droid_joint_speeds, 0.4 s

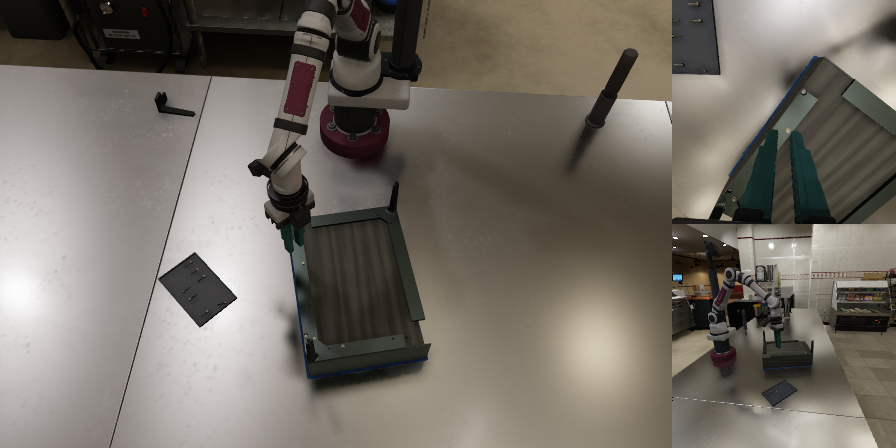R joints 13 30 98 -14 59 -73, 416 -91 149, 5 1 -100, -69 72 -3, 13. Camera 981 36 1108, -54 -5 -84, -8 100 0

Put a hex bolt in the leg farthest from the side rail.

[0.16, 0.15, -0.10, 0.00, -0.14, 0.62, 0.84]
